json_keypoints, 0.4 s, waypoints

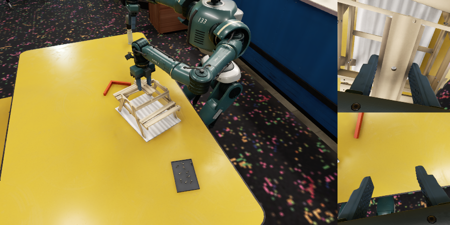R 389 -302 314, 14 5 -99, 0 -100 -5, 62. L 457 147 204, 0 -1 -100, -95 -32 0, 44. Base. Camera 665 1005 885, -26 -66 -70, -93 36 0
{"right": {"points": [372.8, -308.1, 432.3, 389.0, -261.5, 315.5, 389.1, -343.4, 311.6]}, "left": {"points": [456.9, 147.6, 323.7, 426.8, 136.5, 203.8, 487.4, 157.2, 203.7]}, "base": [0.0, 0.0, 0.000]}

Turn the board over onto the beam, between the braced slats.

{"right": {"points": [372.9, -308.1, 433.3, 388.9, -261.3, 316.5, 389.1, -343.3, 312.5]}, "left": {"points": [456.8, 147.4, 317.7, 431.6, 138.1, 197.7, 482.7, 155.6, 197.8]}, "base": [0.0, -1.1, -0.001]}
